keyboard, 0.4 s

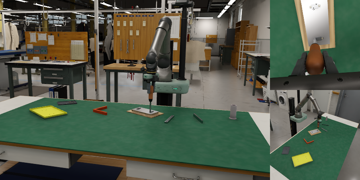R 113 363 1784, 0 100 0, 69 0 72, 34. Base. Camera 532, 0 20 98, 100 -1 0

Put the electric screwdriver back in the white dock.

> r2 x10
